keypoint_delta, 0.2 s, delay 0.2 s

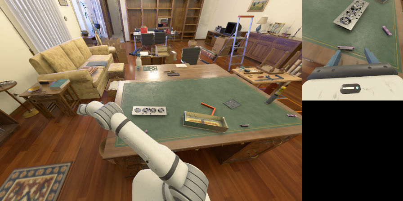R -293 644 527, 73 64 25, 46 -18 -87, 74. Base. Camera 709, 0 66 75, 100 0 0

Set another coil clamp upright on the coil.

R474527500509469523500501515
